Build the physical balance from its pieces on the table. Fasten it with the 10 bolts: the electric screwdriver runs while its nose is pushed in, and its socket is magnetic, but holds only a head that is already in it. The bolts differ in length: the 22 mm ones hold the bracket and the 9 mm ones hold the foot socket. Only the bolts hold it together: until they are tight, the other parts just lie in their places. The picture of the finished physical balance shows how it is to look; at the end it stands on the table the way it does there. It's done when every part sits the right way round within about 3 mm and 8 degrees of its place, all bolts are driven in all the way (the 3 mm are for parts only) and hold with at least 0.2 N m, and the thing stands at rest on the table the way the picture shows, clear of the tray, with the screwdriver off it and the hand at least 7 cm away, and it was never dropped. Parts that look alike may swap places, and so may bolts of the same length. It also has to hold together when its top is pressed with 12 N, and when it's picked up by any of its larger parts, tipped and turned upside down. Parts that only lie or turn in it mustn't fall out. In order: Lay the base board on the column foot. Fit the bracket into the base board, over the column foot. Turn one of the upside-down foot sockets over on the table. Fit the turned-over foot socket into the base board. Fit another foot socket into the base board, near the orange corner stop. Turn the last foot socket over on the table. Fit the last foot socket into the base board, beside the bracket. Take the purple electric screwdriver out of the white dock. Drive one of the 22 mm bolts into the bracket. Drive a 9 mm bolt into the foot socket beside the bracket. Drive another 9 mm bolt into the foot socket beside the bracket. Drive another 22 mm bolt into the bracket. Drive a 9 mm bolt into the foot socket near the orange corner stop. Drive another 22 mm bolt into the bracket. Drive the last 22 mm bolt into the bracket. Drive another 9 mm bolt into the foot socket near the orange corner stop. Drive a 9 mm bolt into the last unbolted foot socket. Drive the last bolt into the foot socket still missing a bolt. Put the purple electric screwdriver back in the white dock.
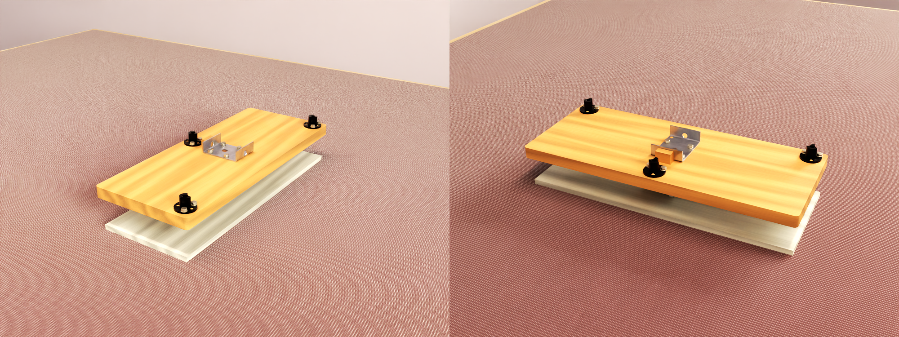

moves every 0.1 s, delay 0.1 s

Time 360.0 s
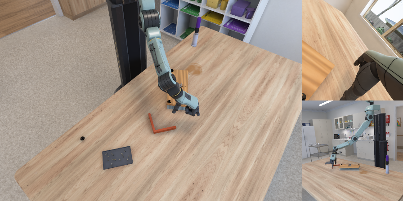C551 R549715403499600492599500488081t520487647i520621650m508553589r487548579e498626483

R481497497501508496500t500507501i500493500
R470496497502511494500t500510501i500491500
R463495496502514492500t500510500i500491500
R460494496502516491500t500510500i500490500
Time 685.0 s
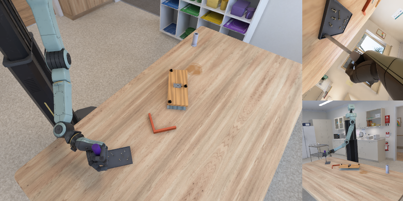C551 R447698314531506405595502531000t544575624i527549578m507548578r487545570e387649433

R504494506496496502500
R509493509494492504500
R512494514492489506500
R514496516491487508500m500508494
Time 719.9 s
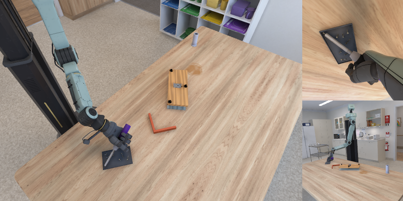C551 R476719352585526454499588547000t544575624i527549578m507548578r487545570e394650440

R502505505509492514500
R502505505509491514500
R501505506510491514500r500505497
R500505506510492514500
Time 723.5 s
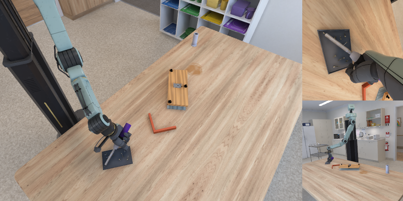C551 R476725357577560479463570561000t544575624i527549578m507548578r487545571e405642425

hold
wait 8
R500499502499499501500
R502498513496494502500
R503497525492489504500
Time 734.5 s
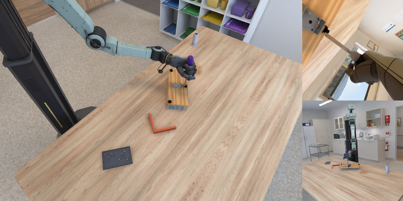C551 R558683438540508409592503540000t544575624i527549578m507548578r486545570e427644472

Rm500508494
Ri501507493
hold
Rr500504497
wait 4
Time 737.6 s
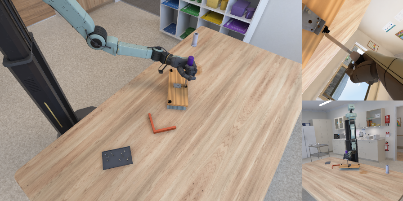C551 R558684438540508409592503540000t544575624i527549578m507548578r487545571e428644472

R500505500
hold
Rr500503496
Ri501507493
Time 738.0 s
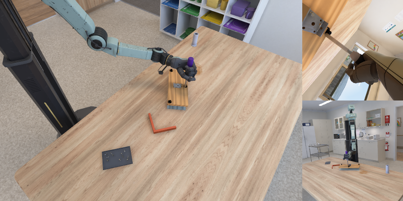C551 R558686438540508409592503540000t544575624i527549578m507548578r487545571e428645472

hold
hold
hold
hold
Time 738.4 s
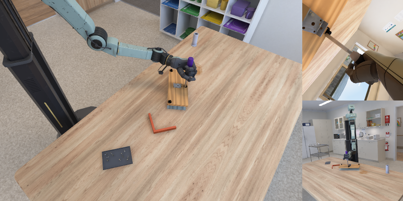C551 R558686438540508409592503540000t544575624i527549578m507548578r487545570e428645472

hold
R499500499500500500500
R499502500
Rr500504497
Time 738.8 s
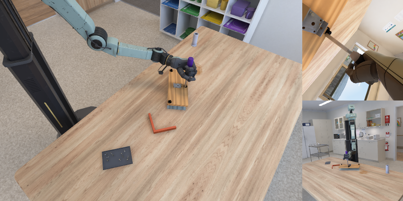C551 R558686438540507409592503540000t544575624i527549578m507548578r487545570e428645472

hold
R500501499499500500500
R500501500
hold
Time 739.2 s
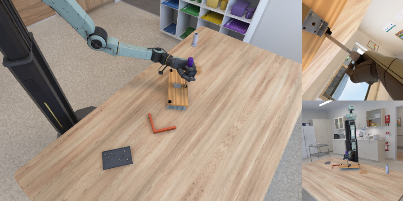C551 R558686438540508409592503540000t544575624i527549578m507548578r487545571e428645472

hold
R500501500
R501500502
R502500503500500500500m499508495r499504497
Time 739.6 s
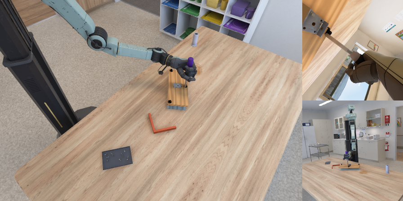C551 R558686438540508409592503540000t544575624i527549578m507548578r487545571e428645472

R499500501i501507492
R497500498
R500500498m500508494
R503500500
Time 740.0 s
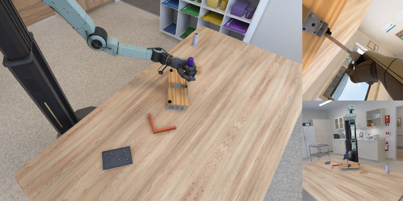C551 R558686438540508409592503540000t544575624i527549578m507548578r486545571e428645472

R501500502499500500500
R498499503r500503496
R498500501
R500500499
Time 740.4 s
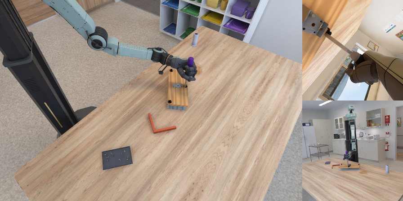C551 R558686439540507409592503540000t544575624i527549578m507548578r487545571e428645472

hold
hold
hold
hold
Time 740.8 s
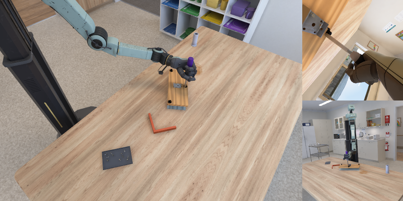C551 R559686438540507409592503540000t544575624i527549578m507548578r487545570e428645472

hold
Ri501507493
R500501500499500500500
R500502500
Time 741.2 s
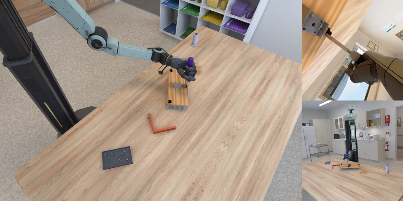C551 R558686438540507409592503540000t544575624i527549578m507548578r487545570e428644472

R500503500499500499500
R500504499498500499500r500504497
hold
hold
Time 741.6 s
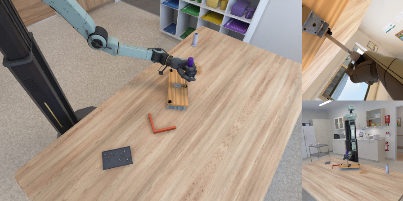C551 R559687438540507409591503541000t544575624i527549578m507548578r487545571e429644472

R499503499
hold
hold
hold
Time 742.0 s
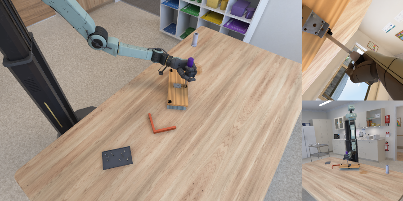C551 R559687438540507409591503541000t544575624i527549578m507548578r487545571e429644472

R499503500m501508495
hold
hold
R499503499
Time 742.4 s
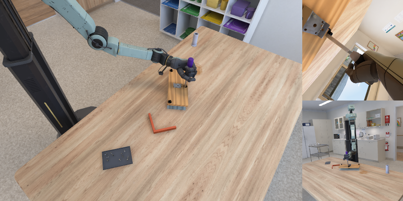C551 R559687438540507409591503541000t544575624i527549578m507548578r487545571e429644472

Rr499503496
R499503500
Rm499508494
R499503499
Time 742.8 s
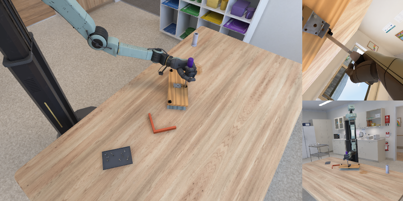C551 R559687438540507409591503541000t544575624i527549578m508548578r486545571e429644472

hold
hold
Rr500503496
hold
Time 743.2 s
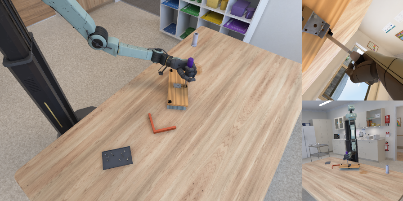C551 R559687438540507409591503541000t544575624i527549578m507548578r486545571e429644472

hold
hold
hold
Ri500508493r500504496
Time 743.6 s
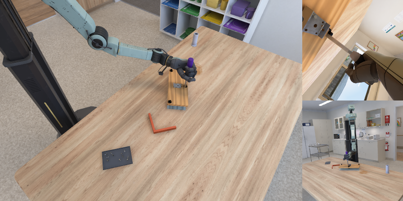C551 R559687438540507409591503541000t544575624i527549578m507548578r486545571e429644472

R499503499
hold
Rm501508495
R499503499
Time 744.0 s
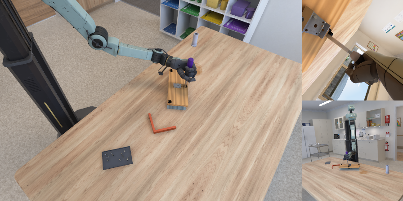C551 R559687438540507409591503541000t544575623i526549578m507548578r487545571e429644472

hold
R499503499i501507493
Rr500503496e502501501
R499503499
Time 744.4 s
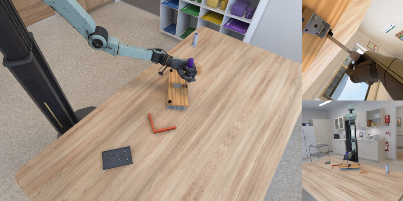C551 R559687438540507409591503541000t544575624i527549578m507548578r487545571e429644472

hold
R499503500m500508494
Ri501507493
hold
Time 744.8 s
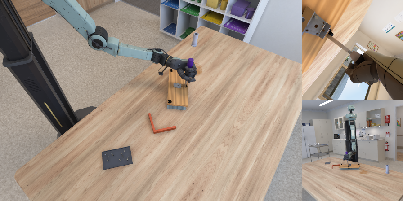C551 R559688438540507409591503541000t544575624i527549578m507548578r487545571e429644472

hold
Rm499508494
R499504499498502499500
hold
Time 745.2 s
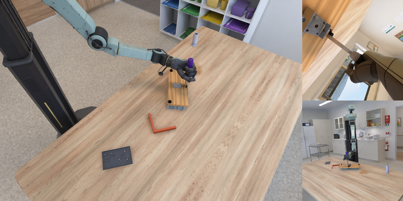C551 R559688438541507409591503541000t544575623i527549578m507548578r487545571e430644472

hold
hold
hold
Rm500508494
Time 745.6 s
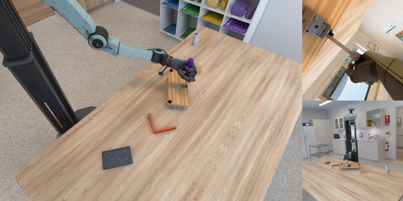C551 R559688438540507409591503541000t544575623i527549578m507548578r487545571e430644472

hold
hold
Rr500503495
hold
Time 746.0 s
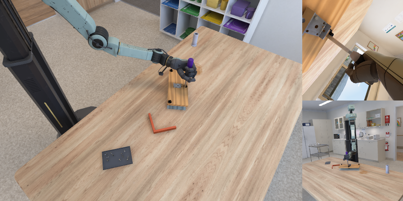C551 R559688438540507409591503541000t544575623i527549578m507548578r487545571e430644472

hold
hold
Rm501508495
hold
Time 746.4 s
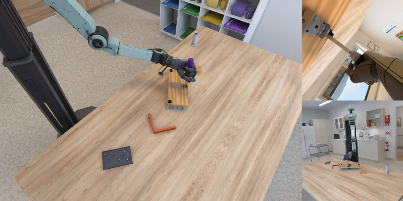C551 R559688438540507409591503541000t544575623i527549578m507548578r487545570e430644472

hold
hold
Rr500504496
hold
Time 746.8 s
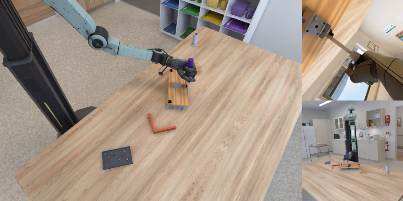C551 R559688438540507409591503541000t544575623i527549578m507548578r487545570e430644472

hold
Rm500508494
Ri502507493
hold
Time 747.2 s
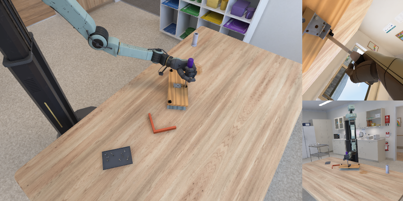C551 R559688438540507409591503541000t544575623i527549578m507548578r487545571e430644472

Rm499508495
hold
Ri501507493
hold
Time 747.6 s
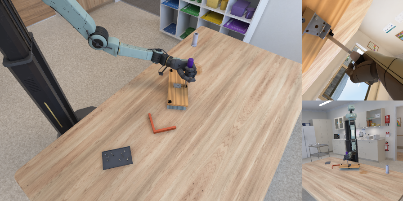C551 R559688438540507409591503541000t544575623i528549578m507548578r487545571e430644472

hold
Ri500508493
hold
hold
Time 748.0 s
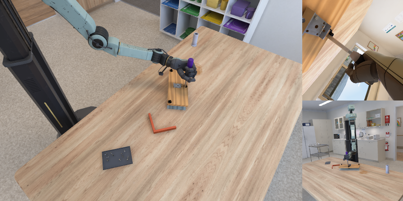C551 R559688438540507409591503541000t544575623i527549578m507548578r487545571e430644472

hold
hold
Rm500508494
hold
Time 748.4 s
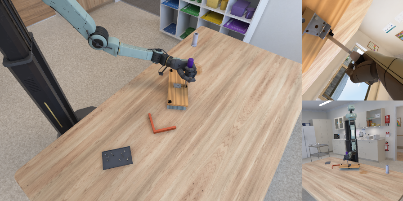C551 R559688438540507409591503541000t544575623i527549578m507548578r487545571e430644472

hold
hold
hold
hold
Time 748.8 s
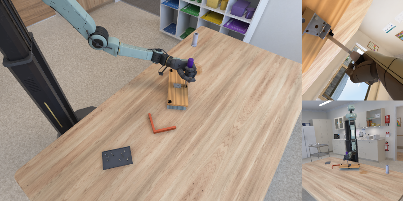C551 R559688438540507409591503541000t544575623i527549578m507548578r487545571e430644472

Rm501508495
hold
Rr499503496
hold
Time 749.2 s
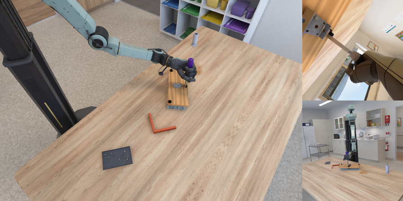C551 R559688438540507409591503541000t544575623i527549578m507548578r487545571e430644472

hold
Ri502507493m500508494
hold
hold
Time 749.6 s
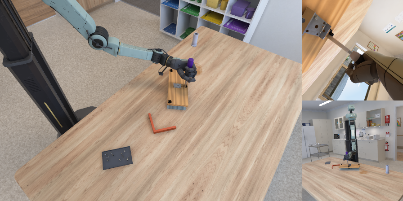C551 R559688438540507409591503540000t544575623i527549578m507548578r486545571e430644472

hold
R498502499500501499500
R498502499501501500500r500504496
R497502498501501499500i500507493m499508495
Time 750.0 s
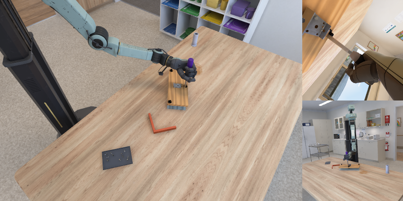C551 R559688438540508409591503540000t544575623i528549578m507548578r486545570e429645472

R496503497503501497500
R493505493506500494500
R491507489509500492500
R489509488510500492500
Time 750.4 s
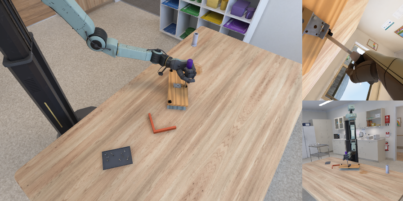C551 R557689435540513409592495540000t544575623i527549578m507548578r487545571e426646470

R490510488510500492500
R491510489510500492500
R491509490509500493500m500508494
R495506494r500504496
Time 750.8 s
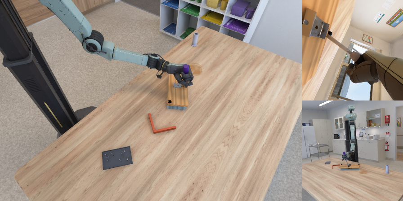C551 R553692430542523412590478537000t544575623i527549578m507548578r487545571e421648468

R498502499
R499498501
R499495501
R500489500
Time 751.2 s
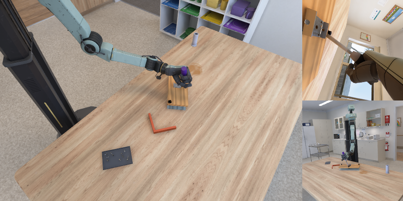C551 R552693429543524413590475537000t544575623i527549578m507548578r487545570e420649468

R500485500i501507493
R500489500501500500500m500508495
R500496500r500504497
hold
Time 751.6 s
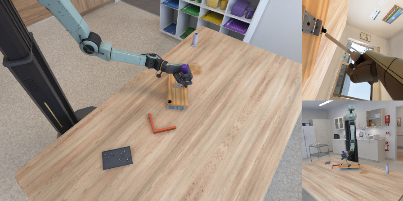C551 R552688429543524413590475537000t544575623i527549578m507548578r487545570e419649468

hold
hold
hold
hold
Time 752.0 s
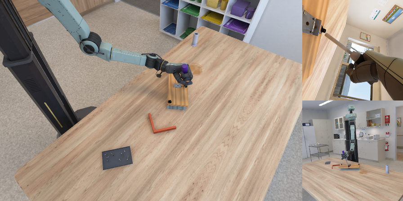C551 R552688429543524413590475537000t544575623i527549578m507548578r487545571e419649468

hold
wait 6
Rm500508494r499503496
hold
hold
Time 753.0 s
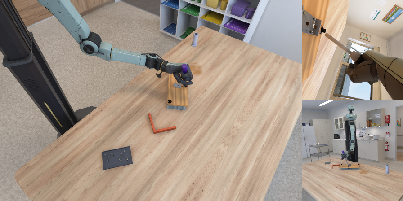C551 R552688429543524413590475537000t544575623i527549578m507548578r487545571e419649468

hold
hold
hold
hold
hold
Rr500504497
hold
hold
Ri501507492
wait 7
Ri500507493
hold
hold
hold
hold
hold
Rm500509495
hold
hold
